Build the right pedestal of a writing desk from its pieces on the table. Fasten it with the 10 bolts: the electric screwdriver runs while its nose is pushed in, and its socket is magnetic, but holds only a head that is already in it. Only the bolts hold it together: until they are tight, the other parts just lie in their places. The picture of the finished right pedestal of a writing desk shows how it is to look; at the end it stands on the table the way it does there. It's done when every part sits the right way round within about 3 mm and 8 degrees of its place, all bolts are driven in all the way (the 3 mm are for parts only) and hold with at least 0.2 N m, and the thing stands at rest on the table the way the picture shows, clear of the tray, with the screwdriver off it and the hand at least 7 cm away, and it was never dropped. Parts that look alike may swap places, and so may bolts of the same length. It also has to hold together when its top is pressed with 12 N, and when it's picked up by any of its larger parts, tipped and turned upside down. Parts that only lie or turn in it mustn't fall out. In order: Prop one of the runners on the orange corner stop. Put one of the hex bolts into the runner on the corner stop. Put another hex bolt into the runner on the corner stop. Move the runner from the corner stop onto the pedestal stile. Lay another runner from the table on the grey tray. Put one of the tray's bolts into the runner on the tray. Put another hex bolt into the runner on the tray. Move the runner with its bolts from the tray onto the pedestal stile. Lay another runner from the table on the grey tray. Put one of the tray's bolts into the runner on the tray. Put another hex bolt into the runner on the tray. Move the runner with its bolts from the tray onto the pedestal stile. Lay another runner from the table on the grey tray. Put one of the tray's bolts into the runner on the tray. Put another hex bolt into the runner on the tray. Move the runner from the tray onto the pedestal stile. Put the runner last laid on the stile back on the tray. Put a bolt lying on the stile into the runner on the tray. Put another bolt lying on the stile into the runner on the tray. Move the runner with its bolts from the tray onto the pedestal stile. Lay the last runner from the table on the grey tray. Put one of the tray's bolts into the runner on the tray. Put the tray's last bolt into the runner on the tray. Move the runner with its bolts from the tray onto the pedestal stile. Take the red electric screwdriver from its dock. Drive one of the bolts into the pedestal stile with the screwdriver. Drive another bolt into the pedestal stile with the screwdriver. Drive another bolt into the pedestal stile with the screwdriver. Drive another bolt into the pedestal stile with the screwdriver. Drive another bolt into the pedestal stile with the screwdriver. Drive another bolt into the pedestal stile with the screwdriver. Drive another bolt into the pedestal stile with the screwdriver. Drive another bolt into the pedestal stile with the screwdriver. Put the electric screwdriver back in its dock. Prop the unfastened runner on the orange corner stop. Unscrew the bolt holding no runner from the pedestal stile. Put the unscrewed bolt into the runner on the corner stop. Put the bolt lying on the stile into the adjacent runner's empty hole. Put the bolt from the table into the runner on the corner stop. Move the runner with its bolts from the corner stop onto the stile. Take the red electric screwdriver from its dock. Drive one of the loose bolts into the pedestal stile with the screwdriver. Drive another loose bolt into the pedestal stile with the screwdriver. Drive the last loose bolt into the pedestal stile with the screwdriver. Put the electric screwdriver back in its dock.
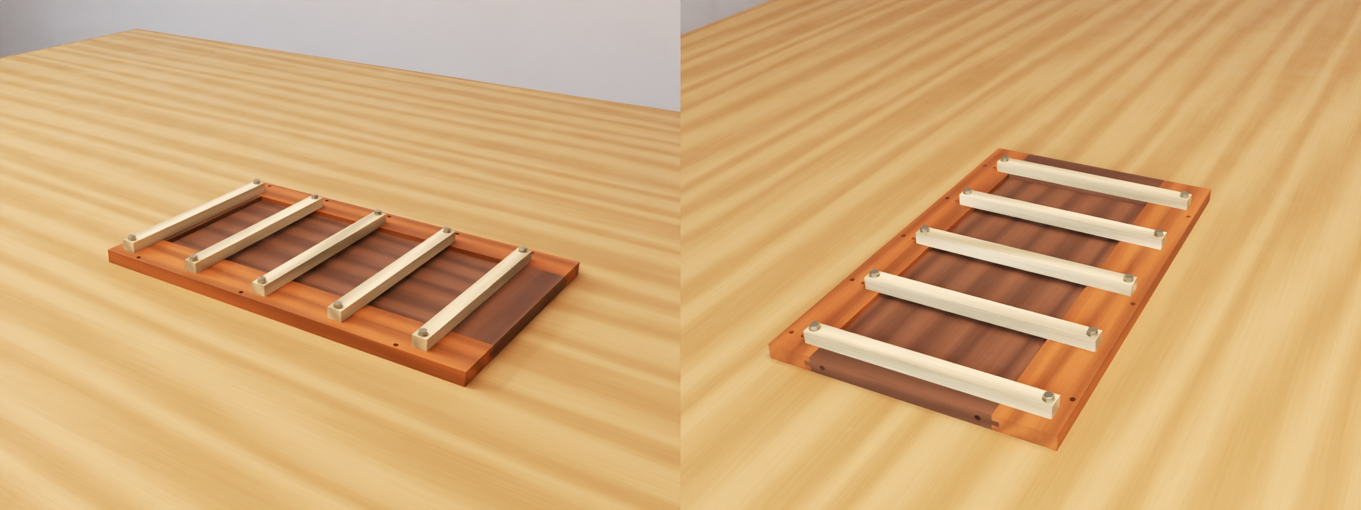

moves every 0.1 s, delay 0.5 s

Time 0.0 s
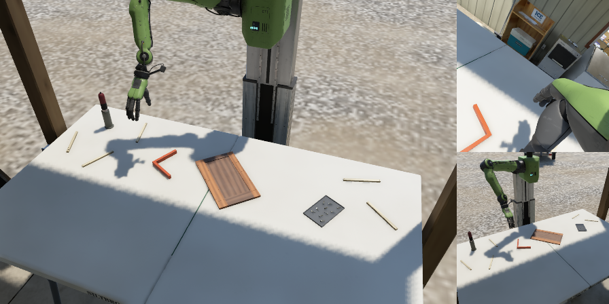C540 R410728592499600498464498407096t515488623i521606624m504606625r487607622e418620658

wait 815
Ri499500500m500495500r500499500
Ri497500500m500471496r500482501
Ri495500500m501447477r501452490
Ri495500500m502448460r502438461
Rm502470456r502457449
Rm501490472r502483462
Rm500499489r501498481
Rm500499497r500500492
hold
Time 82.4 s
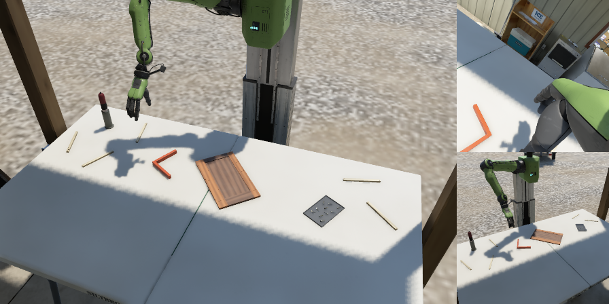C540 R410728592499600498464498407081t515488623i517605624m505562612r488570618e418620658

hold
hold
hold
hold
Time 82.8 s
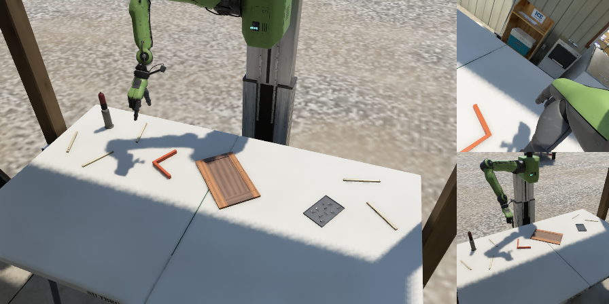C540 R410728592499600498464498407072t515488623i515605624m506544576r490540569e418620658

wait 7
R500501500
R500506500e500506500
R500512500e500512501
R500513499e500513500
R500507499
hold
hold
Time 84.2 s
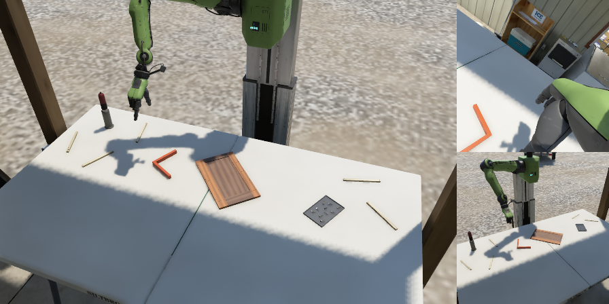C540 R410729592499600498464498407072t515488623i515605624m506544575r490540566e418621658

hold
hold
hold
hold
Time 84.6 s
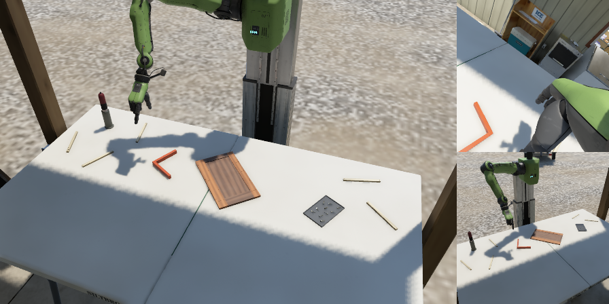C540 R410733592499600498464498407072t515488623i515605624m506544575r490540566e418624658

Rt500502500i500496501
R495499501499502501500t500510501i500484501
R486497502497504502500t500513501i500483497
R476495504495507504500t500513499i500487493
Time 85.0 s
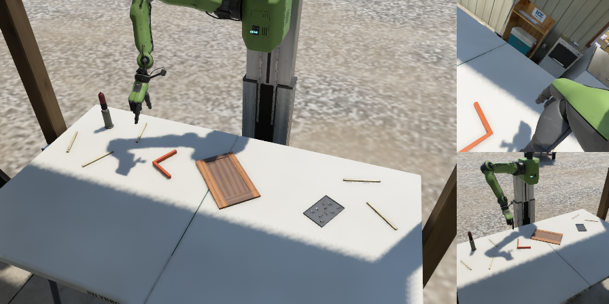C540 R410733592499600498464498407072t515488623i515605624m506544575r490540566e418624658

R468495508493511506500t500512493i501487483
R462495512492514506500t500513484i501489486
R458495515492515506500t500511485i501490491
R458496519493515506500t501511489i501491498
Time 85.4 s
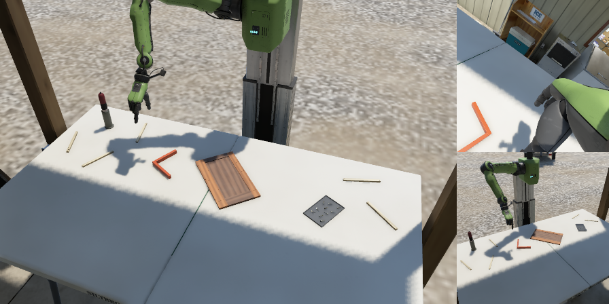C540 R407732592497600496461496408055t515497624i515590624m506544575r490540566e417625660

R461499522493516506500t501511496i501488500
R464502525494517506500t501510498i500495500
R467506528495518505500t501510500i501495500
R472507529497517505500
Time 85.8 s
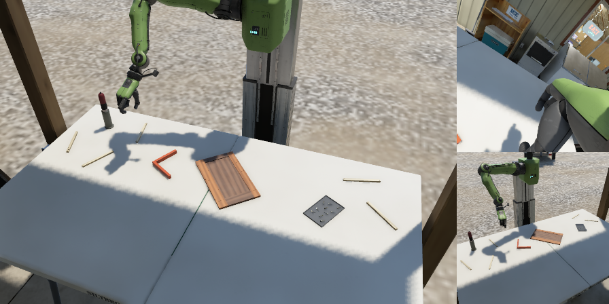C540 R391730597487598487445482418031t516514611i516575608m506544575r490540566e417632673

R477505528501516507500t501505500
R482502528504515509500t500497499i500497499m500500499
R487500527506515510500t500502497i501491496m500500497r500500497
R491499528507515509500t500509495i502487494
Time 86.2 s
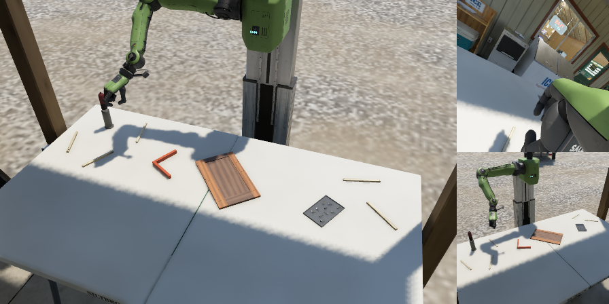C540 R374730607476595482428470437014t517526606i517566608m506543575r490540566e419644686

R494500529507515508500t501512495i502488494m500500497r500500497
R499501528507515507500t500499502i499507503m500500502r500500502
R504503528508516506500t500494504
R513507527508516503500i498510505
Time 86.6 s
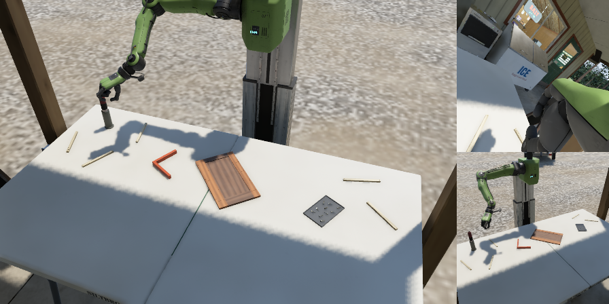C540 R364732620461592494420463453009t517529606i518561607m506543573r490540565e421650691

R524514524506516499500
R530523519504513495500
R533531513500508492500
R532537507497505490500
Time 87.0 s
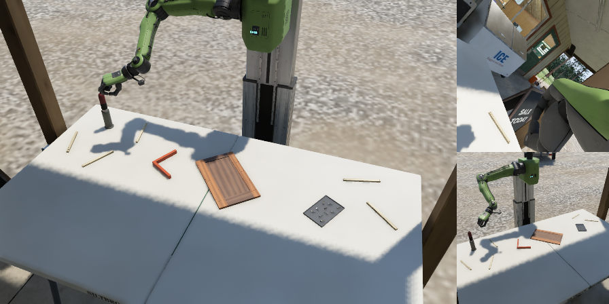C540 R363732634453587513415458468003t518534605i518560606m506543573r490540565e425659696

R529540503494503489500
R524544499492503489500
R519546498490504489500
R514549498489506490500
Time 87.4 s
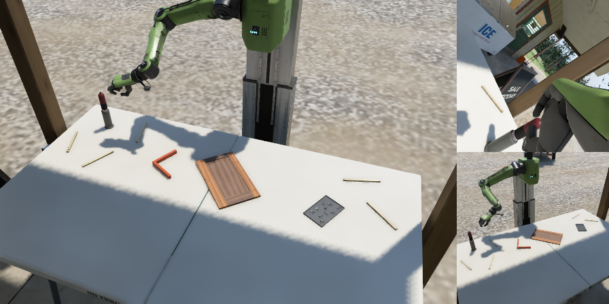C540 R375742643462589526408466483007t518531606i518563608m506543574r490540566e432673700

R508551499489509491500
R504549500490510492500
R501543500491510494500
R500534501494509496500
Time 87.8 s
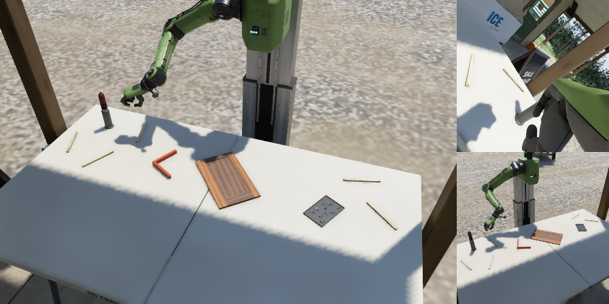C540 R387761643479596517402480491007t518531606i518563608m506543574r490540566e442688702

R500525501496507497500
R500514500497504498500
R500505500
hold
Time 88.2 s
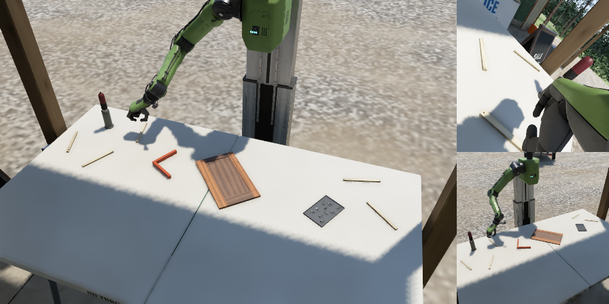C540 R389783643492600505401492508007t518531606i518563608m506543574r490540566e451701696

hold
hold
hold
hold
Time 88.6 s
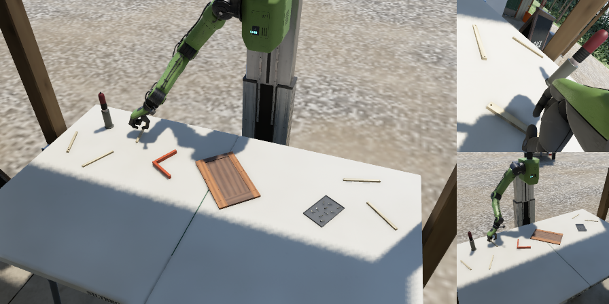C540 R390790642496600501401496515007t518531606i518563608m506543574r490540566e454705692

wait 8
R500501500
R500507500500500499500
R501513500500500498500
R501514500500500498500
R501511501
R501506500500500499500
hold
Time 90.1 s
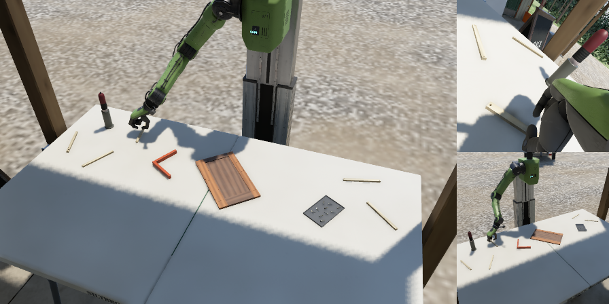C540 R389790643496600501401496515007t518531606i518563608m506543574r490540566e454705692

hold
hold
hold
hold
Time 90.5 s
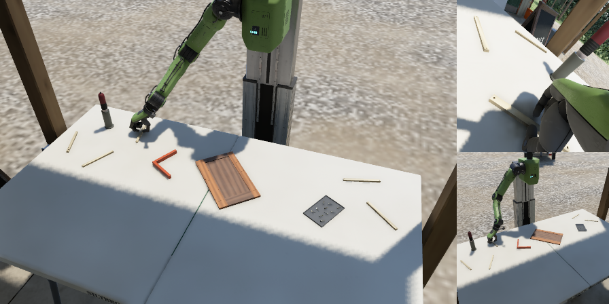C540 R390796643499600501401498514007t518531606i518563608m506543574r490540566e455708688

R500500501
hold
R500501500
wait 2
R500501500
hold
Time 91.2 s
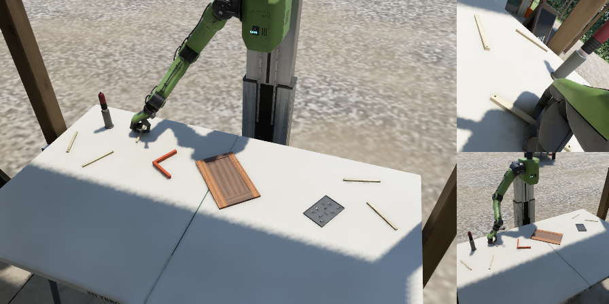C540 R390796643499600501401499515007t518531606i518563608m506543574r490540566e455708688

hold
R501500500
R501501501
hold
R501502501
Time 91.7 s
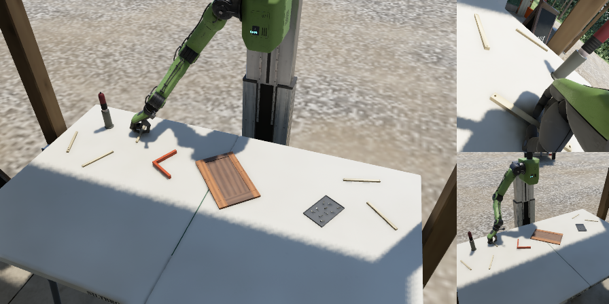C540 R390797643499600501401499515007t518531606i518563608m506543574r490540566e455708688

R500500500
hold
hold
hold
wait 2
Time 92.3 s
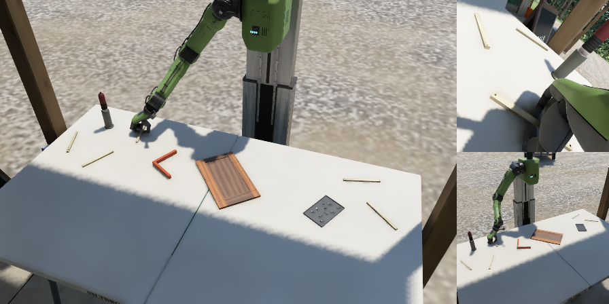C540 R390797643499600501401499515007t518531606i518563608m506543574r490540566e456708688

R501500500
hold
hold
Ri500501500
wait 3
Ri500499500
hold
hold
Rt500505500i500495500
R500501500
Ri501495500
Ri501495500
Rt500498499i500499499
R501501500500500500500t500500498i500498498m500500498r500500498
Rt500502498i500498498m500500497r500500497
Rt500503499m500500497
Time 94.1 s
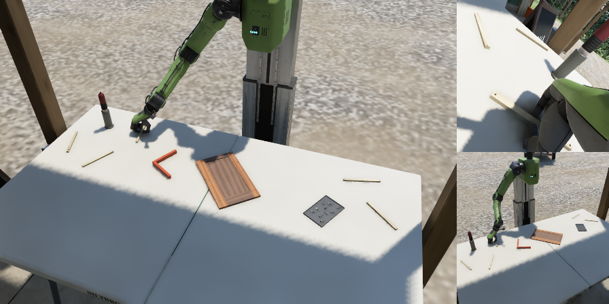C540 R390797643499600501401499515002t518535606i518560608m506543574r490540566e456708688

Ri500497500m500500497r500500497
Rm500500497r500500497
Rt501503499m500500497
R500501500m500500497r500501497
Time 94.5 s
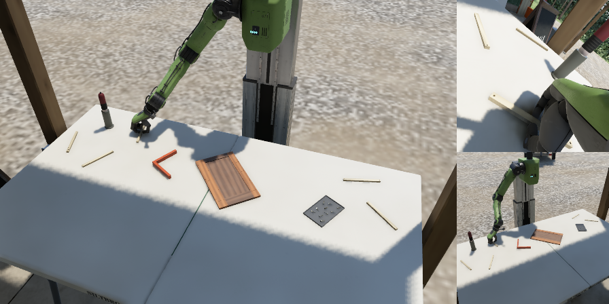C540 R390797643499600501401499515002t518534605i519558607m506543573r490541565e456708688

Rt501504499i501497499m500500497
R500497500r500501498
R500491500500500501500m500501498r500501498
R500486500500500502500
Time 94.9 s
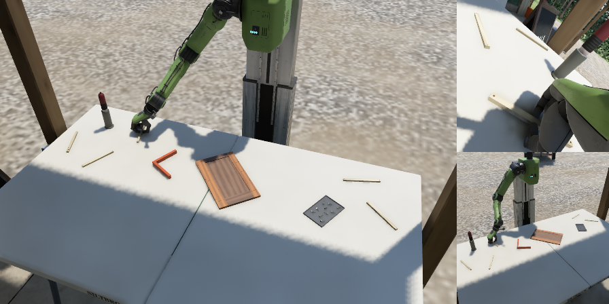C540 R390797643499600501401499515001t517535606i518557607m506543569r490541561e456708688

R501485500i500496498
R500489499500500501500
R500495499
hold
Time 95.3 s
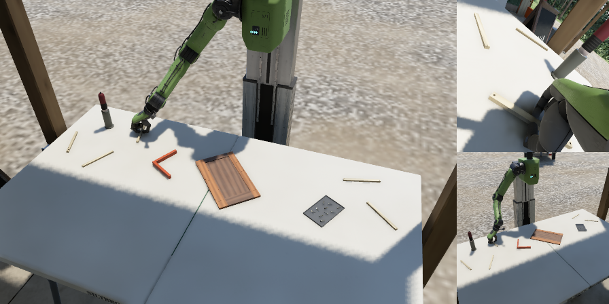C540 R390796643499600501401498515000t518535606i519557608m506543565r490542558e455708689

hold
hold
hold
hold
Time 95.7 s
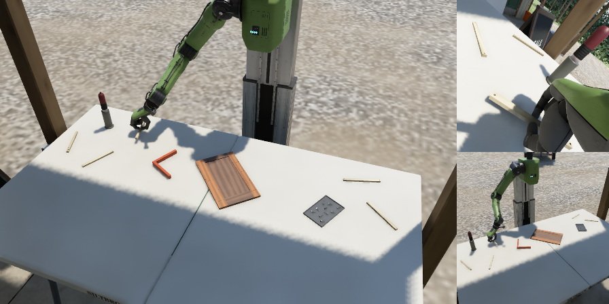C540 R390791643496600501401496515001t518535606i518557608m506544564r490542557e454706692

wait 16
R500500500500500500500
hold
hold
hold
hold
hold
hold
hold
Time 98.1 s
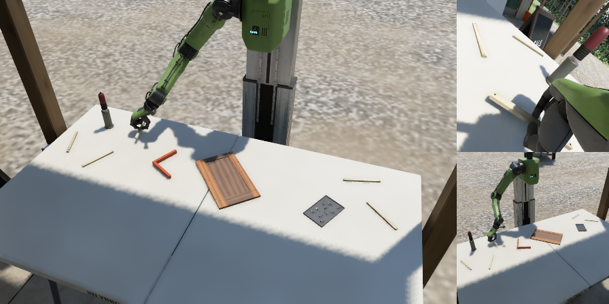C540 R390791643496600501401496515001t518535606i518557608m506544564r490542557e454706692

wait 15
R500498500
R500492500500498501500
R501483500499495503500
R502475499495492504500
R503471497491490504500
R503474495488490502500
R504480495485490499500
R504486495484492496500
R504491495484494494500
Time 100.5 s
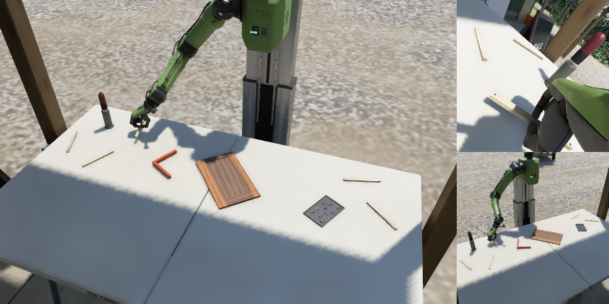C540 R390786643493600499401493510001t518535606i518557608m506544564r490542557e452700699

R504495496484497492500
R504498497484499490500
R504499497484501490500
R503500497485502489500
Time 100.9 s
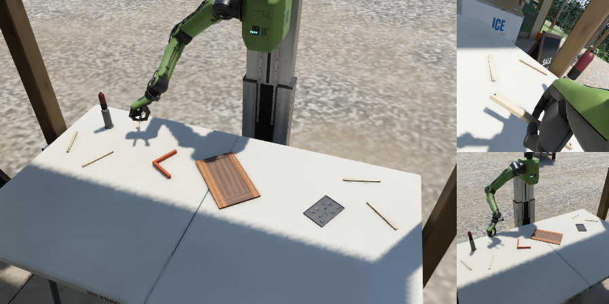C540 R391775640493597479400492496001t518535606i518557608m506544564r490542557e445686708

R503501498485504489500
R504502498486505489500
R505501496486506489500
R505500496487506489500
